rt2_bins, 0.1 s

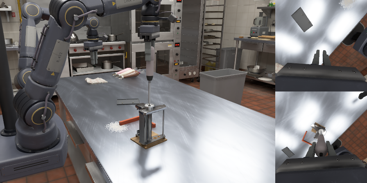R 492 -233 379, 0 0 -100, -72 -69 0, 35. L 433 329 276, 0 0 -100, -87 -50 0, 10. Base. Camera 34 -1049 529, 42 86 -30, 90 -45 0

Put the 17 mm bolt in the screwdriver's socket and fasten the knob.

0 128 129 128 128 128 128 197 128 128 128 128 128 128 231 128 128 128
